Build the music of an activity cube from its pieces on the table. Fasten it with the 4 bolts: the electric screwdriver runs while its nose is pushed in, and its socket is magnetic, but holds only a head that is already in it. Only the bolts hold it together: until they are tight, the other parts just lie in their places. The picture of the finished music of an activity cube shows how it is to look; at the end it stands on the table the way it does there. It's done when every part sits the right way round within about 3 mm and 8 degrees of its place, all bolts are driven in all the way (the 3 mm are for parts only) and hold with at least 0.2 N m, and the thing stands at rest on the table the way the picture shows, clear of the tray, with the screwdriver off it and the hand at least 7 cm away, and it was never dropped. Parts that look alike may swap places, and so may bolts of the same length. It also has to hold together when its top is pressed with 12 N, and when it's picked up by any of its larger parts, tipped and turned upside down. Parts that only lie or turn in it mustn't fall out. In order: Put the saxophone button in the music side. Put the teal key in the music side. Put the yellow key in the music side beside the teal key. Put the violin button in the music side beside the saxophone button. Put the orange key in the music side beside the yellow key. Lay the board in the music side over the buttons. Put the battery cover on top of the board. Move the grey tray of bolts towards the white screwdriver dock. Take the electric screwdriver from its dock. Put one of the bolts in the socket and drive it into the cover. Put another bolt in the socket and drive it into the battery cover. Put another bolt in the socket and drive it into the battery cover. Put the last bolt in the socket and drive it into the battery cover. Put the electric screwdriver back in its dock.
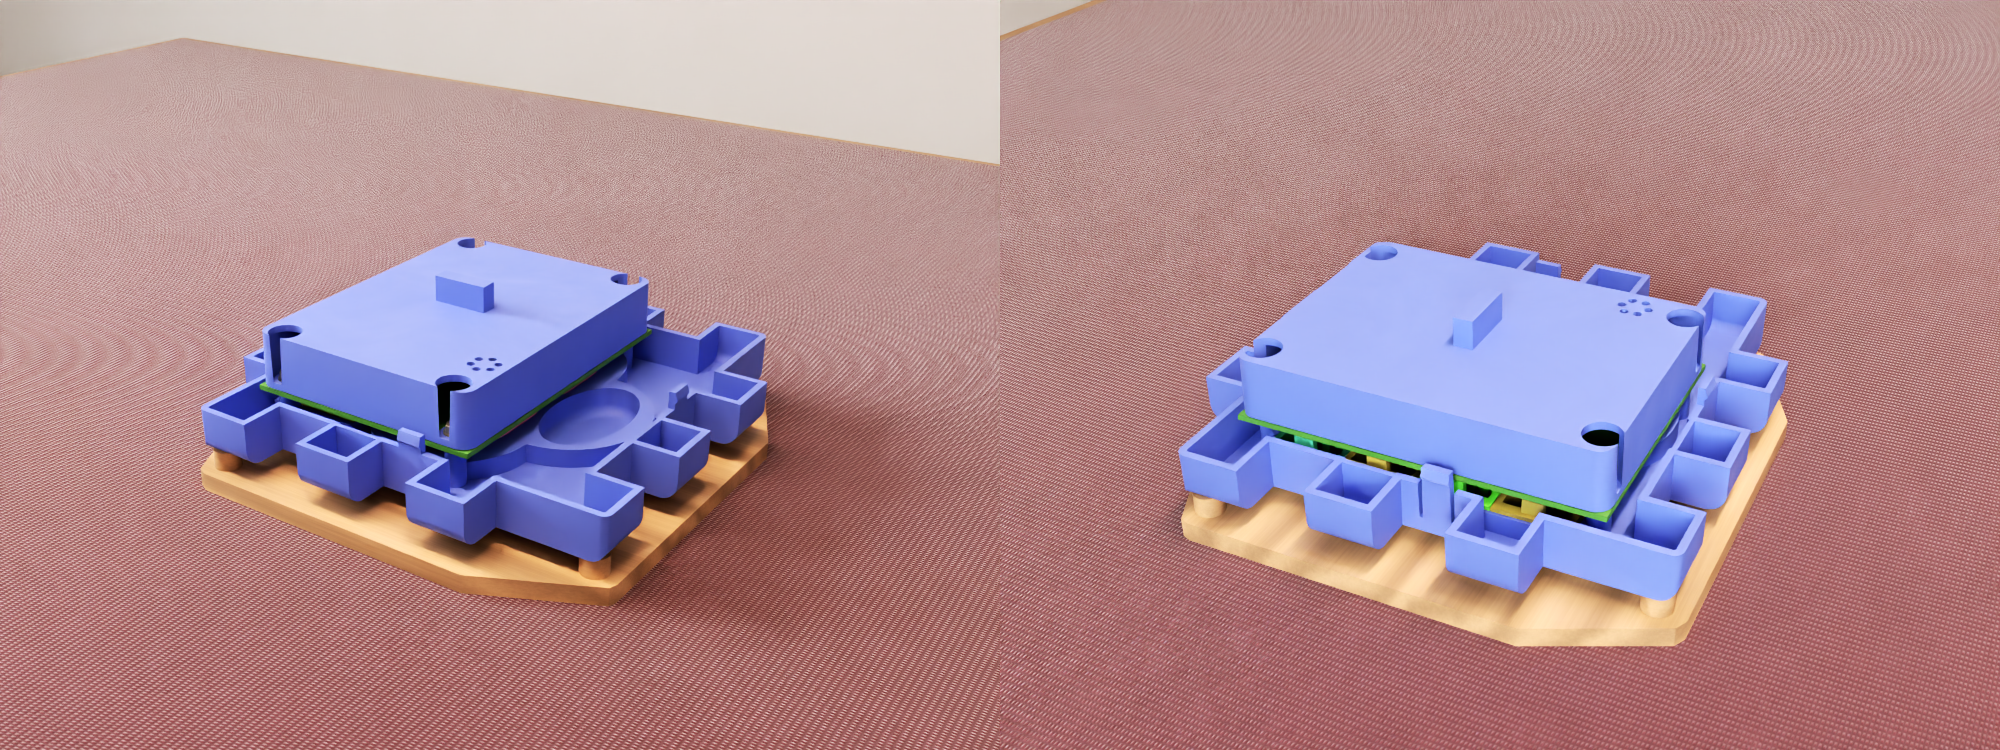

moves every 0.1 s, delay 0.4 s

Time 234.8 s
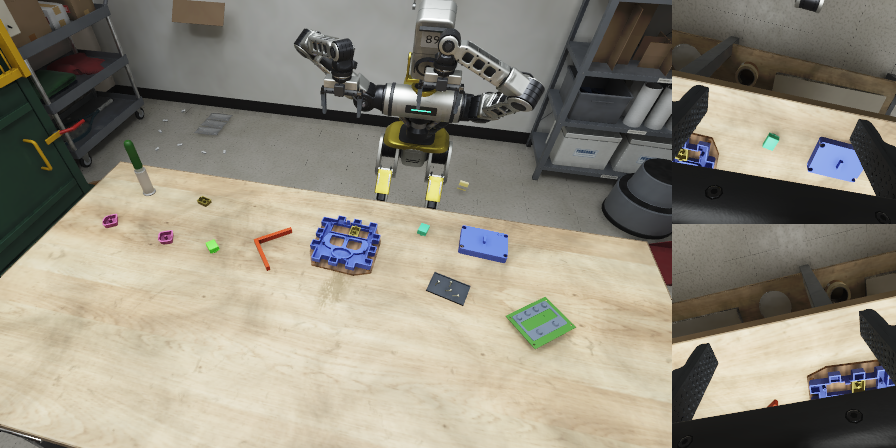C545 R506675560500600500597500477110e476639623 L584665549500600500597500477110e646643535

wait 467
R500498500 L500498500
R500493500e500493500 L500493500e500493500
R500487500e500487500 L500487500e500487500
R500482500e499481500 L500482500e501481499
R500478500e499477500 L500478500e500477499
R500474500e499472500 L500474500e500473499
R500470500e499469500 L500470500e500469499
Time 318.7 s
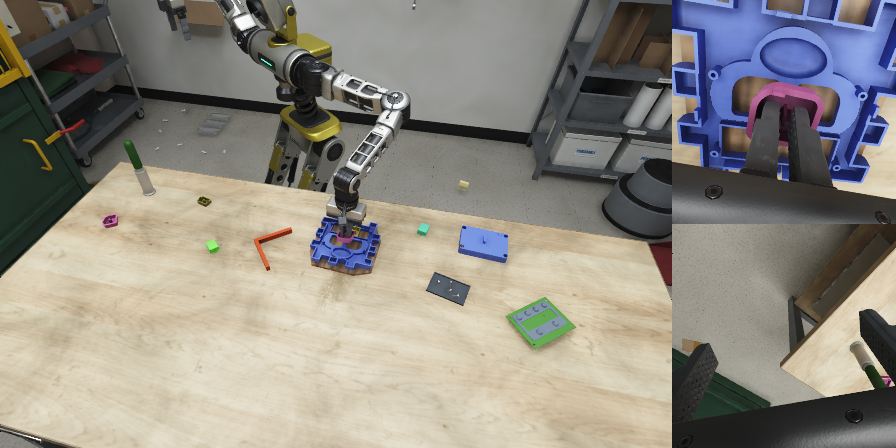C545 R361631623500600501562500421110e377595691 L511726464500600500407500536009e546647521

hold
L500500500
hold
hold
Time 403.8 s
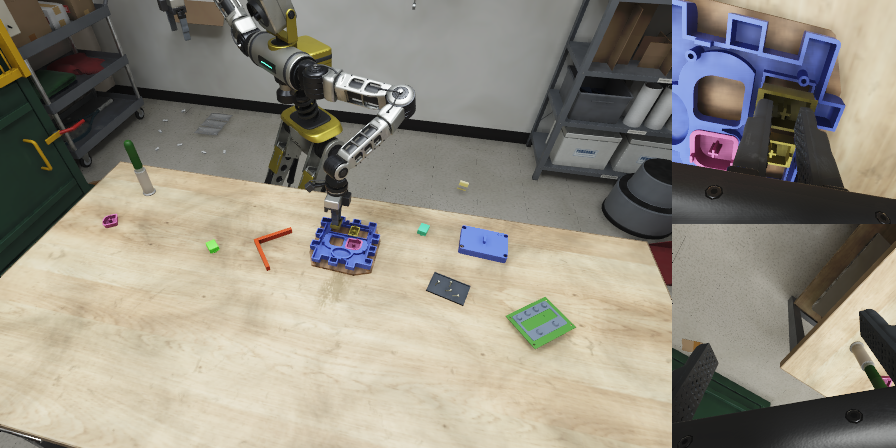C545 R361631623500600501562500421110e378596690 L501730483500600499529501596019e551647529

L500503500
L499504499
L500505500
L501505501
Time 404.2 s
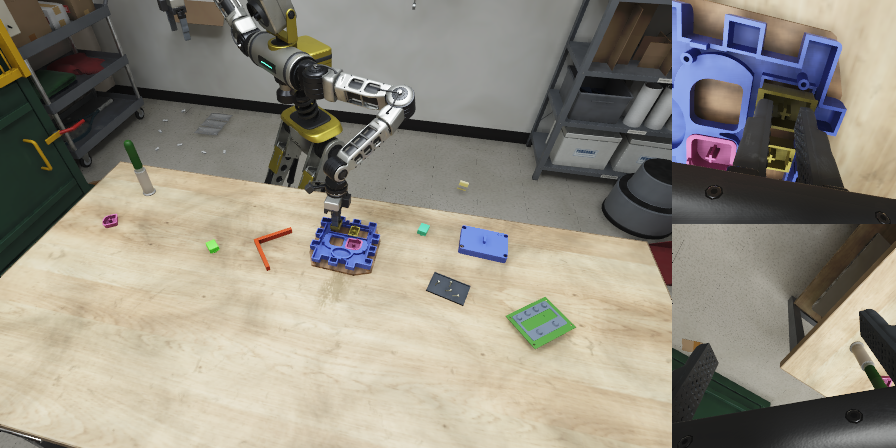C545 R361631623500600501562500421110e378596690 L501731484500600499529501596019e550647528

L500505500
L500505499
L500504499
L500504500
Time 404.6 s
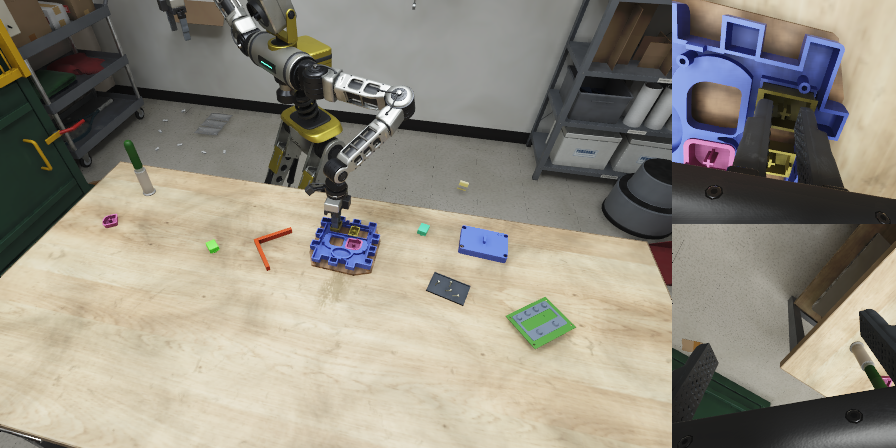C545 R361631623500600501562500421110e378596690 L501733484500600499529501596019e550647528

L499505500
L499505500
hold
L500500500
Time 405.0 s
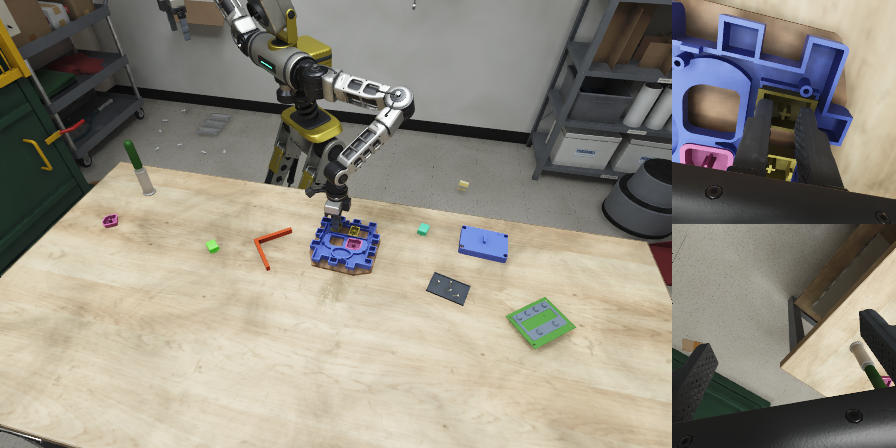C545 R361631623500600501562500421110e378596690 L501735483500600499529501596019e549647526

hold
hold
hold
hold
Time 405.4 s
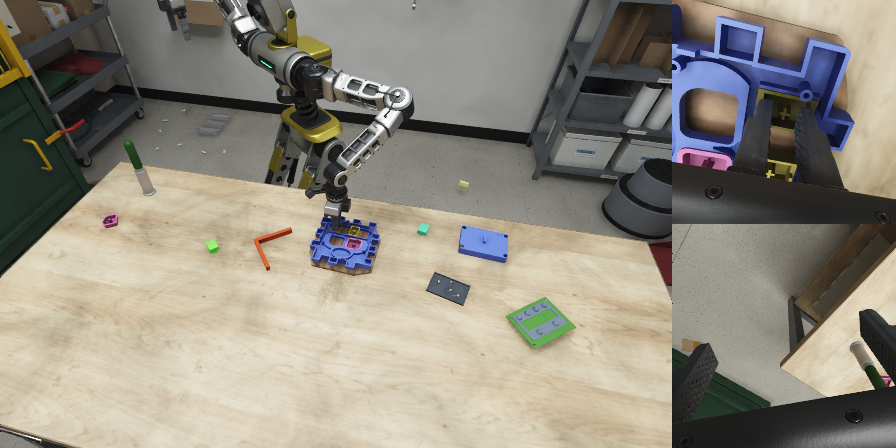C545 R361631623500600501562500421110e378596690 L501736484500600499529501596019e549647526

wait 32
L500500500500500500493
hold
L500501500
hold
hold
hold
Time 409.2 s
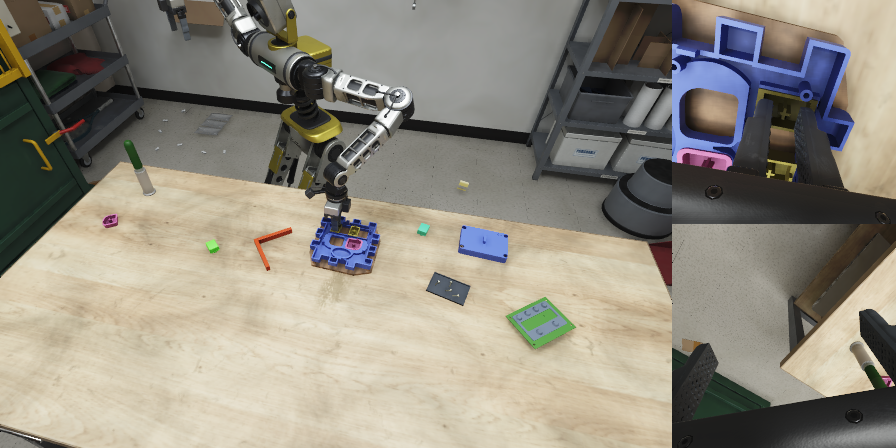C545 R361631623500600501562500421110e378596690 L501736483500600499529501596012e549647526

L500500500500500500504
hold
hold
L500500500500500500497
hold
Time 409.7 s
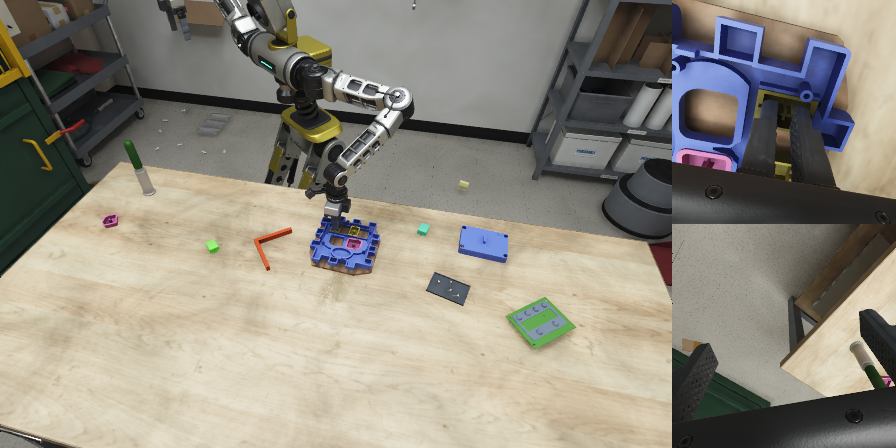C545 R361631623500600501562500421110e378596690 L501736483500600499529501596012e549647526

hold
hold
hold
hold
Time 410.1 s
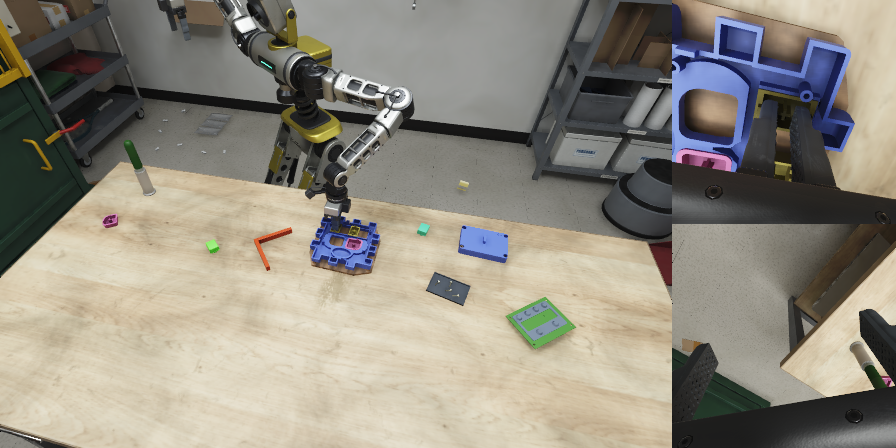C545 R361631623500600501562500421110e378596690 L501736484500600499529501596012e549647526

L500500500500500500504
hold
L500500500500500500497
hold
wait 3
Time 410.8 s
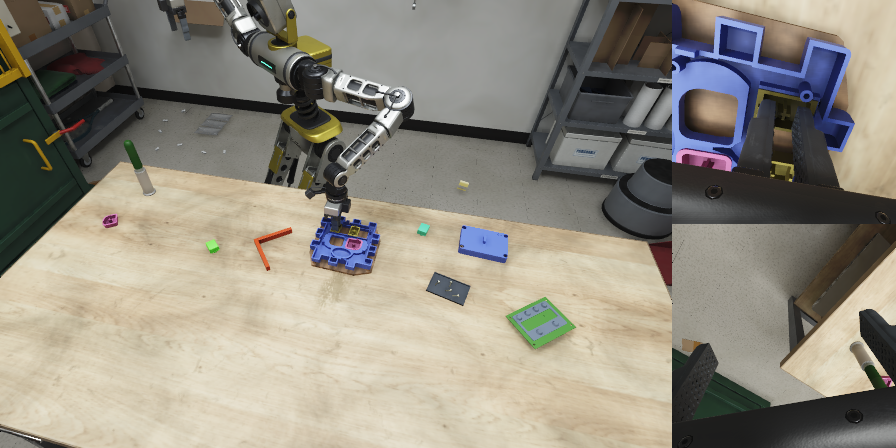C545 R361631623500600501562500421110e378596690 L501736484500600499529501596013e549647526

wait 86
L500499500
L500498500
L500493500
L500487501
L498481501
L494475501500501500500
L488471499500502500500
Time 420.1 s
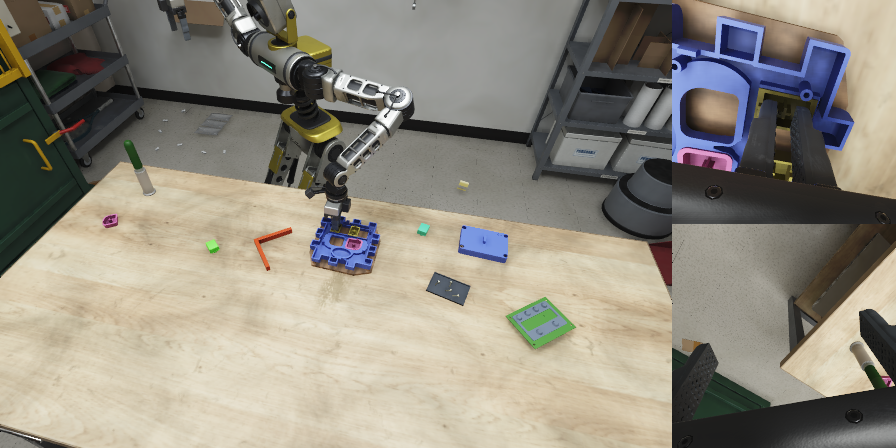C545 R361631623500600501562500421110e378596690 L501736483500600499529501596013e549647526

L479470497500504500500
L470473495500507500500e490505484
L464477493500508500500
L460482491500508500540
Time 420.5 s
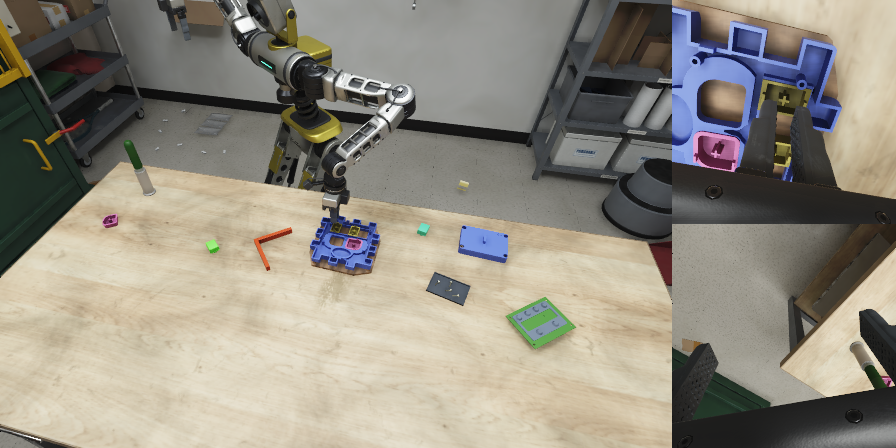C545 R361631623500600501562500421110e378596690 L499726484500600499530501595013e551646529

L457488491501508500500
L455491492500508500500
L455492494500508500500
L455493494500508500500
